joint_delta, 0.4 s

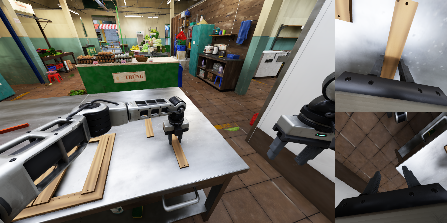R joints 84 63 -69 115 -86 105 56, 389 -270 931, 0 0 -100, 6 100 0, 58. L joints 80 13 -91 65 -97 83 -103, 533 60 774, 0 0 -100, 42 -91 0, 38. Torso joints 317. Base. Head 11 33. Camera 128 17 1211, 83 16 -54, 19 -98 0

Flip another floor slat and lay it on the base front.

R488510522491529469381500 L536514521527523533508490 B500500500
